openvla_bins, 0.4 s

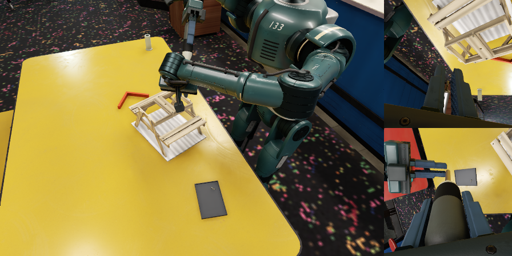R -11 -290 869, -11 99 2, -22 -5 97, 36. L -30 -116 857, 8 18 98, -98 -14 11, 9. Base. Camera 885, 0 -71 -70

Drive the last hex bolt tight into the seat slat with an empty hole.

106 171 135 175 160 127 0 136 159 137 125 145 214 22 128 128 128
